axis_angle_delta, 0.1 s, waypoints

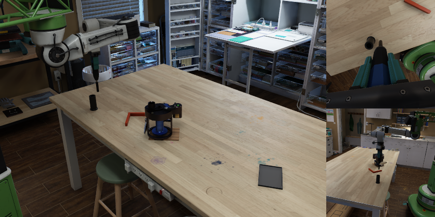R 759 199 288, -1 -1 -100, -48 -88 1, 32. Base. Camera -538 -1094 896, 75 49 -44, 54 -84 -2

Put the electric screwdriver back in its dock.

position: -0.2 6.3 -1.5; rotation: 0.03 -0.02 1.00 8.6; gripper: 0.0
base: 0.0 0.0 0.0
